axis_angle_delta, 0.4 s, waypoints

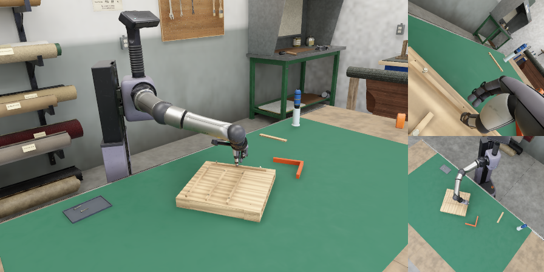R 439 -466 67, -3 11 -99, 52 85 8, 20, tips 13 23 104, 20 55 105, 6 55 105, -8 34 55. Base. Camera 141 -1625 654, 13 92 -37, 99 -15 -4

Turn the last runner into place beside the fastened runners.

position: -0.2 0.1 -1.7; rotation: -0.02 0.02 -1.00 2.6; thumb: 0.0 0.0 0.0; index: 0.0 0.0 0.0; middle: 0.0 0.0 0.0; ring: 0.0 0.0 0.0
base: 0.0 0.0 0.0
